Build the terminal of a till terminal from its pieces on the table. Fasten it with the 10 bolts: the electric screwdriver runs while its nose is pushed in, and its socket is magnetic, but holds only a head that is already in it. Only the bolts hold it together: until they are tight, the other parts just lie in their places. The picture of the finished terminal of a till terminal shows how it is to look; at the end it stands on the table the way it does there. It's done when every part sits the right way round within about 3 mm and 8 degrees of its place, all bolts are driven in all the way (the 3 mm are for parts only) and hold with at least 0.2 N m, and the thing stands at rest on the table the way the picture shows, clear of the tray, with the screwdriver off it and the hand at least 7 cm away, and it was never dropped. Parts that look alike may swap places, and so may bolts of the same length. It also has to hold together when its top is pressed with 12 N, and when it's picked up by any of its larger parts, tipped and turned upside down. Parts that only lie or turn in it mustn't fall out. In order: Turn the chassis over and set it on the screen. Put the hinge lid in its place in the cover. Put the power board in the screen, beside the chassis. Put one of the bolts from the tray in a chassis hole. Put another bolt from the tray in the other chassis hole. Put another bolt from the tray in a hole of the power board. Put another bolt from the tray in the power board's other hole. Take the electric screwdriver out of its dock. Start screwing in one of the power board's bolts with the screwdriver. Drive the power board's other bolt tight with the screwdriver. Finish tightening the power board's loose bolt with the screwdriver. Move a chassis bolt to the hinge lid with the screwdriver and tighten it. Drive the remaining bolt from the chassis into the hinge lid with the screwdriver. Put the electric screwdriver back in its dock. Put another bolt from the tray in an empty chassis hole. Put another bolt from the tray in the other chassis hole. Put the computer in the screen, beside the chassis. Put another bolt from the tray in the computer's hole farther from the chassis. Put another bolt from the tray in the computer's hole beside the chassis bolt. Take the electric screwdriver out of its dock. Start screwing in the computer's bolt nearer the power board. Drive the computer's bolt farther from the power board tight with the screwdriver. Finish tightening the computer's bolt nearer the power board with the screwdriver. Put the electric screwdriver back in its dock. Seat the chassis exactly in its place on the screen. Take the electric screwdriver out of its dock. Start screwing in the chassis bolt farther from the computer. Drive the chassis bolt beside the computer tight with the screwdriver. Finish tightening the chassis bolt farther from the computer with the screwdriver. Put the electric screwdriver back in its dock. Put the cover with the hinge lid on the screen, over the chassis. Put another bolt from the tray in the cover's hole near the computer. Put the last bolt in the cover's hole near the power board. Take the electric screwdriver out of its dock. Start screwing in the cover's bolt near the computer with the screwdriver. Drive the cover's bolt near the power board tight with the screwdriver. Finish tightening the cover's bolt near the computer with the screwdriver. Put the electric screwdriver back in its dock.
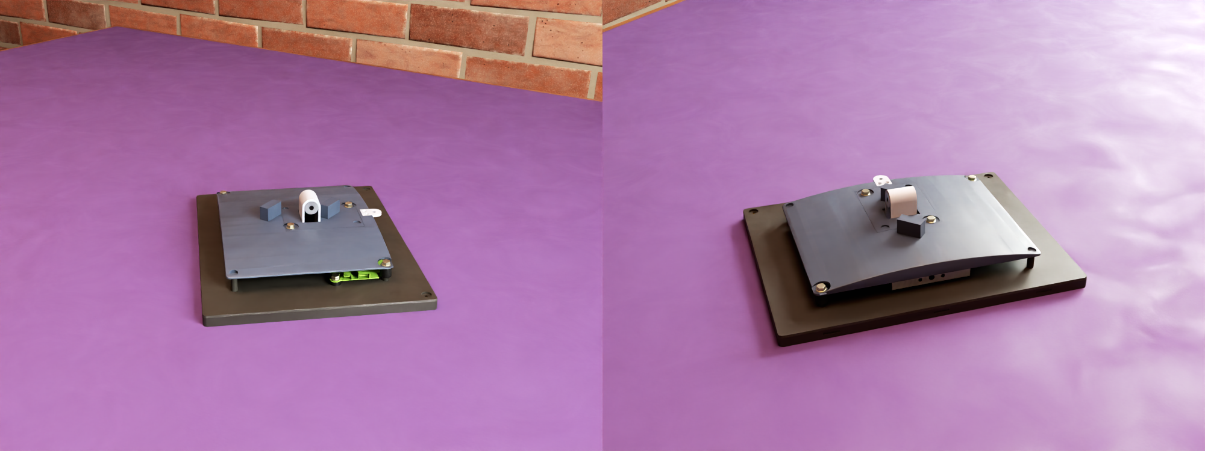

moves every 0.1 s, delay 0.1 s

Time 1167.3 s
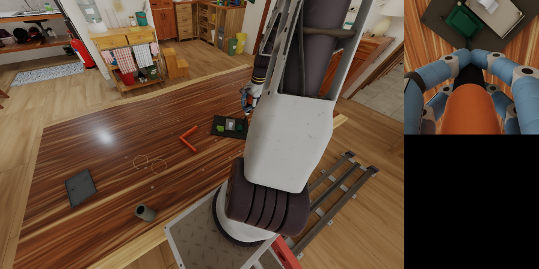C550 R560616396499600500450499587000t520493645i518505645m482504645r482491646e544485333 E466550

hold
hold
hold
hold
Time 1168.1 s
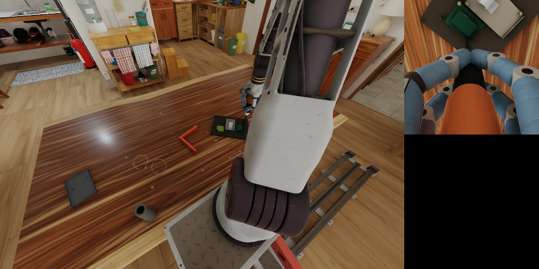C550 R560616396499600500450500587000t520493645i518505645m482504645r482491646e544485333 E466550

hold
hold
hold
hold
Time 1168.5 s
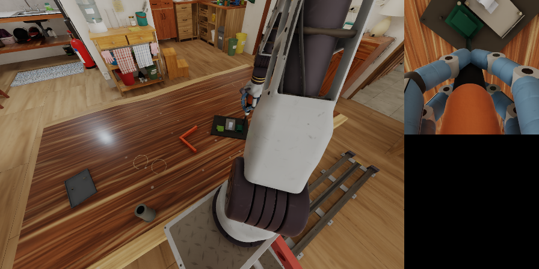C550 R560615396499600501450499587000t520493645i518505645m482504645r482491646e543485333 E466550

hold
hold
hold
hold
hold
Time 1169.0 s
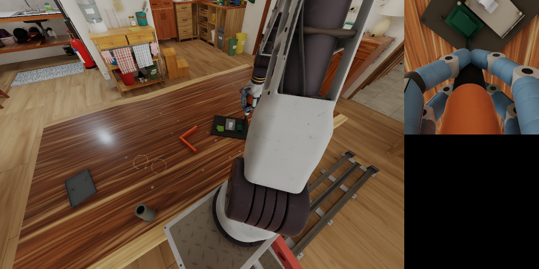C550 R560615396499600501450499587000t520493645i518505645m482504645r482491646e544485333 E466550

hold
hold
hold
R500500501
hold
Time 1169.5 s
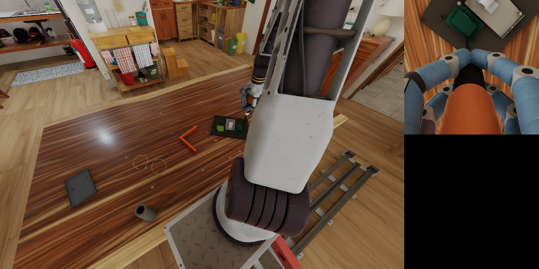C550 R560615396499600501450499587000t520493645i518505645m482504645r482491646e544485333 E466550

R499500501
hold
hold
hold
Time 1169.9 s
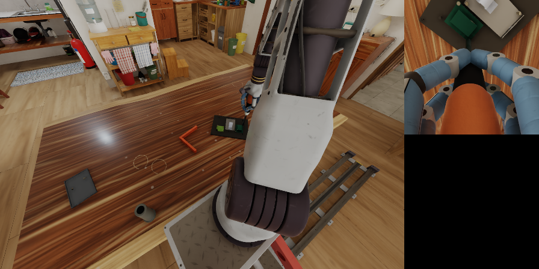C550 R560615397499600500450499587000t520493645i518505645m482504645r482491646e543485333 E466550

hold
hold
R500500501
hold
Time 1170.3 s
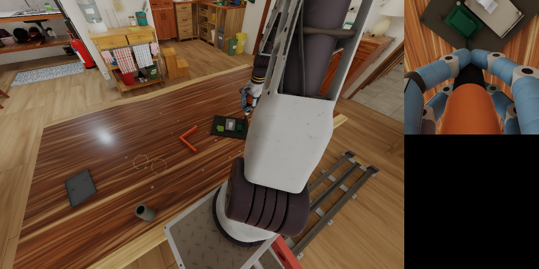C550 R560615397499600500450499587000t520493645i518505645m482504645r482491646e543485333 E466550

hold
hold
hold
hold
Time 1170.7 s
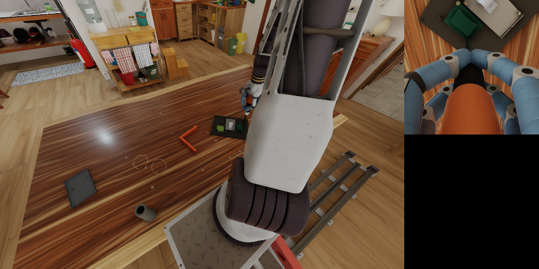C550 R560615397499600500450499587000t520493645i518505645m482504645r482491646e543485333 E466550

hold
hold
hold
hold
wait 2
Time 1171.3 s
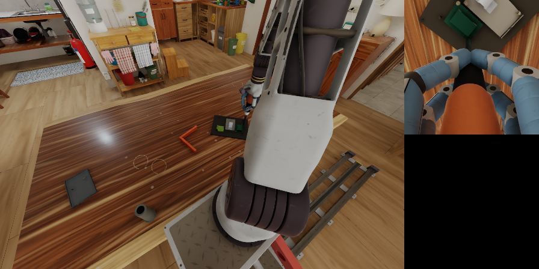C550 R560615397499600501450499587000t520493645i518505645m482504645r482491646e543485333 E466550

hold
hold
hold
hold
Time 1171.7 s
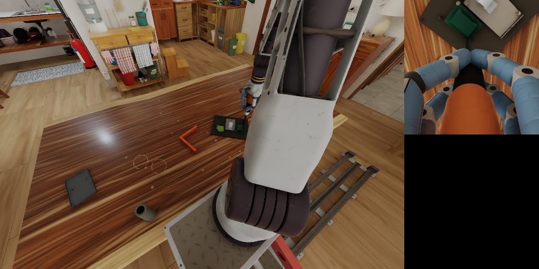C550 R560615397499600501450499587000t520493645i518505645m482504645r482491646e543485333 E466550

hold
hold
hold
hold
hold
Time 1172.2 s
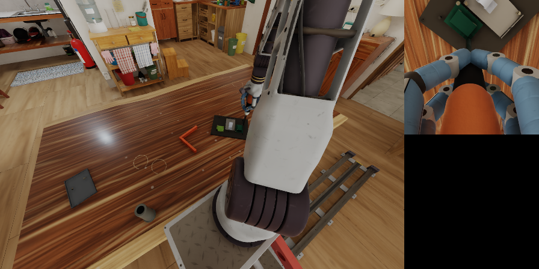C550 R560615397499600500450499587000t520493645i518505645m482504645r482491646e543485333 E466550

hold
hold
R500501500
R500504500
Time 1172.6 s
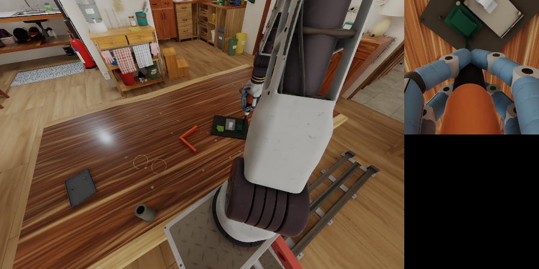C550 R560615397499600501450499587000t520493645i518505645m482504645r482491646e543485333 E466550

R500506500
hold
hold
hold
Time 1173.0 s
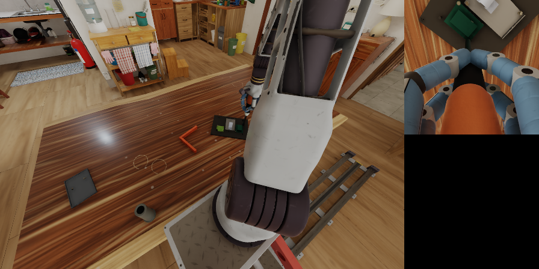C550 R560616397499600500450500587000t520493645i518505645m482504645r482490646e543485334 E466550

hold
hold
hold
hold
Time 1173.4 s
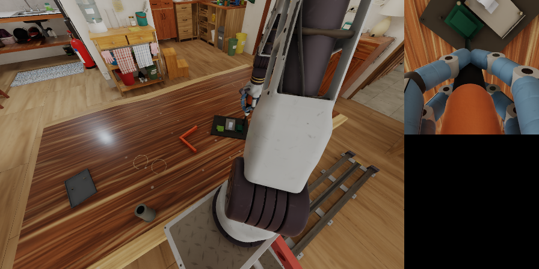C550 R560616397499600500450500587000t520493645i518505645m482504645r482490646e543485334 E466550

hold
hold
R500503501
hold
hold
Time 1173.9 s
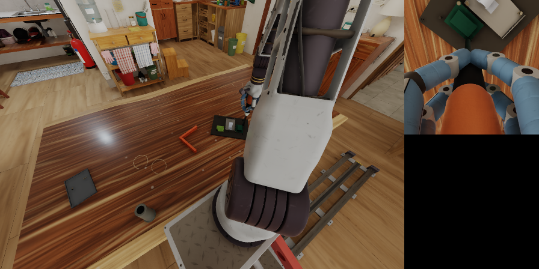C550 R560616397499600500450500587000t520493645i518505645m482504645r482490646e544485334 E466550

R500502500e503498503
hold
hold
hold
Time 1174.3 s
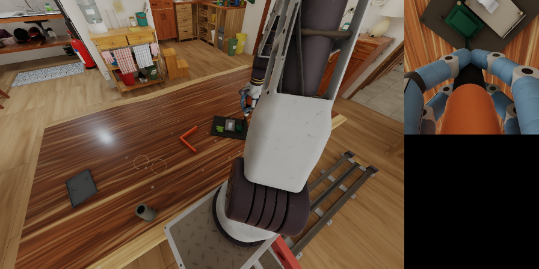C550 R560618397499600500450500587000t520493645i518505645m482504645r482491646e544486335 E466550

hold
hold
hold
hold
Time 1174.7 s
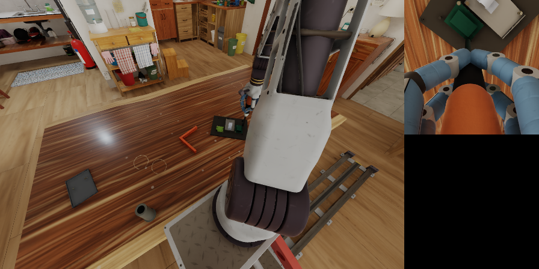C550 R560618397499600500450500587000t520493645i518505645m482504645r482490646e544486335 E466550

hold
R500503501
hold
hold
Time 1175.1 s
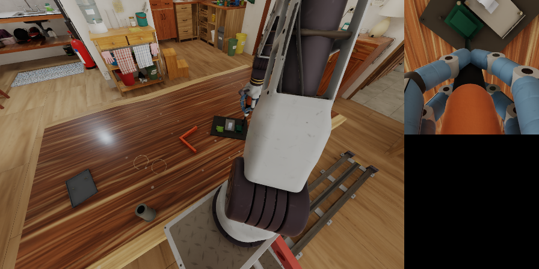C550 R560618397499600500450500587000t520493645i518505645m482504645r482490646e544486335 E466550

hold
hold
hold
hold
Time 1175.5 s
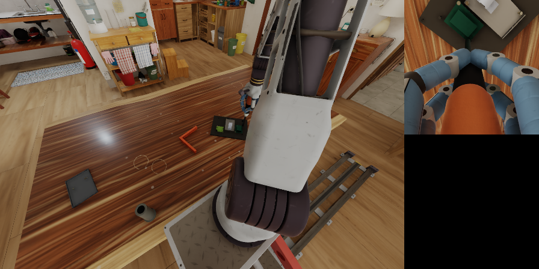C550 R560618397499600500450500587000t520493645i518505645m482504645r482490646e544486335 E466550

hold
hold
hold
hold
hold
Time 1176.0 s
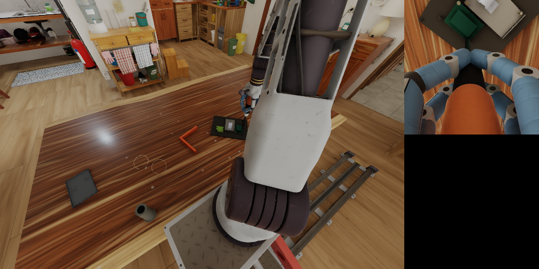C550 R560618397499600500450500587000t520493645i518505645m482504645r482490646e544486335 E466550

hold
hold
hold
hold
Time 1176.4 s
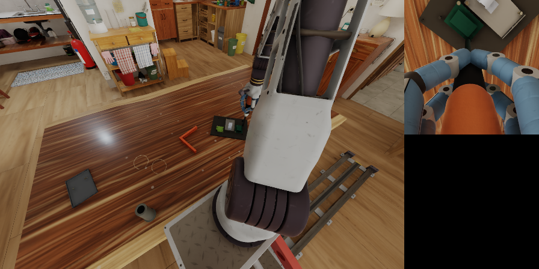C550 R560618397499600500450500587000t520493645i518505645m482504645r482490646e544486335 E466550

hold
hold
hold
R500502500
R500500500
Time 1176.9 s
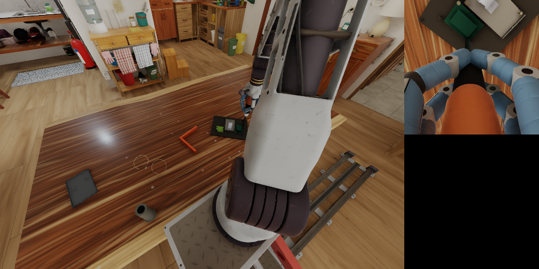C550 R560618397499600500450500587000t520493645i518505645m482504645r482490646e544486335 E466550

R500497500
R500497500
hold
hold
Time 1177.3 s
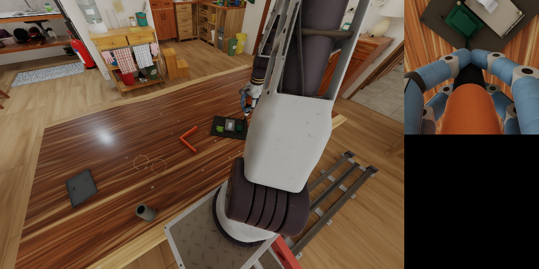C550 R560617397499600500450499587000t520493645i518505645m482504645r482491646e544486334 E466550

R499499501
hold
hold
R500500500
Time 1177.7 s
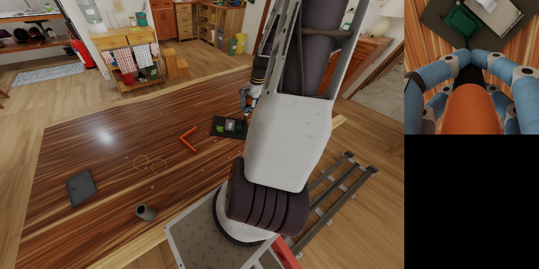C550 R560617397499600501450499587000t520493645i518505645m482504645r482491646e543486334 E466550

hold
hold
hold
hold
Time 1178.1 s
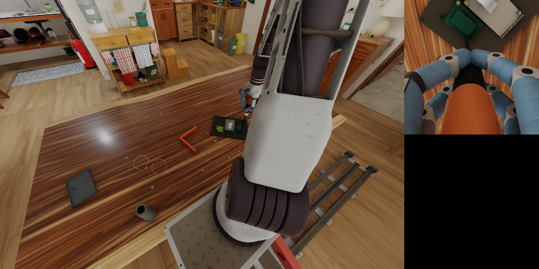C550 R560617397499600501450499587000t520493645i518505645m482504645r482491646e543486334 E466550

hold
hold
R500499500
R500498500
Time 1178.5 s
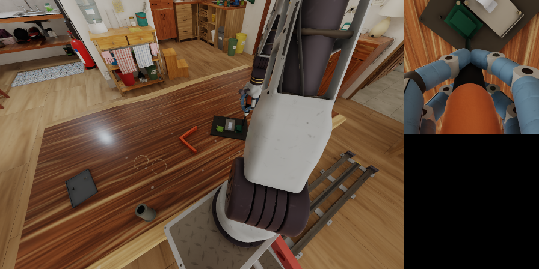C550 R560617397499600501450499587000t520493645i518505645m482504645r482491646e543486334 E466550

hold
hold
hold
hold
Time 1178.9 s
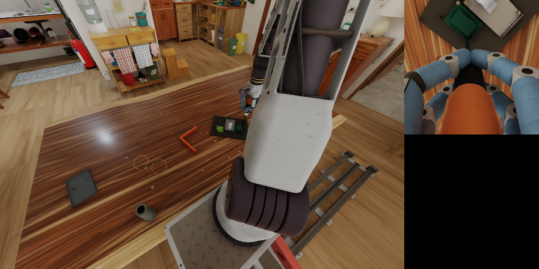C550 R560617397499600501450499587000t520493645i518505645m482504645r482491646e544485334 E466550

hold
hold
hold
hold
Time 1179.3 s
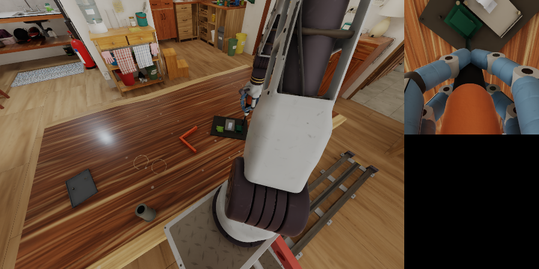C550 R560617397499600501450499587000t520493645i518505645m482504645r482491646e544485334 E466550

R500498500
R500494500e502495500
R500491500
R500493500
hold
